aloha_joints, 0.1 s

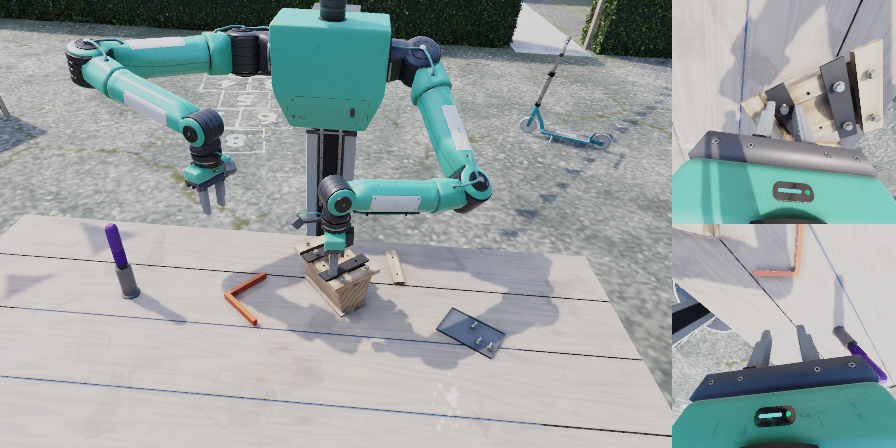R joints 96 56 -105 122 -92 80 5, 483 -251 1010, 0 0 -100, 87 -50 0, 37. L joints 53 22 -66 98 -123 101 159, 548 55 900, 0 0 -100, -100 -7 0, 26. Torso joints 707. Base. Camera 1412 95 1659, -81 -4 -59, -7 100 4
[0.929, 0.382, -1.154, 1.714, -2.148, 1.766, 2.783, 0.24, 1.682, 0.981, -1.839, 2.123, -1.612, 1.388, 0.086, 0.34, 0.707, 0.000, 0.000, 0.000]

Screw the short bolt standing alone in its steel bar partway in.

[0.928, 0.382, -1.157, 1.718, -2.157, 1.765, 2.787, 0.16, 1.682, 0.981, -1.839, 2.123, -1.612, 1.388, 0.086, 0.34, 0.707, 0.000, 0.000, 0.000]
